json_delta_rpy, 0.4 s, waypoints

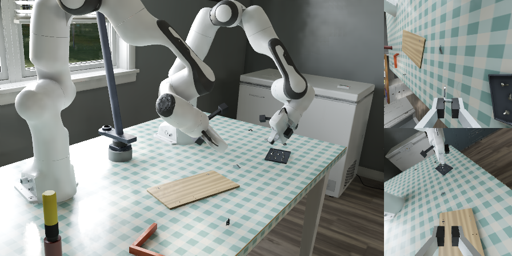R 442 25 204, 11 84 -53, 89 -33 -33, 10. L 503 383 107, -23 -64 -73, -7 76 -64, 10. Camera 1085 -1031 635, -55 78 -31, 81 59 5

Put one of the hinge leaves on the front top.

{"right": {"position": {"x": 0.1, "y": 1.8, "z": -0.9}, "rotation": {"roll": 0.1, "pitch": 0.2, "yaw": 0.4}}, "left": {"position": {"x": -17.1, "y": -80.2, "z": 14.2}, "rotation": {"roll": -2.6, "pitch": 20.2, "yaw": 14.3}, "grip": 0.10}}
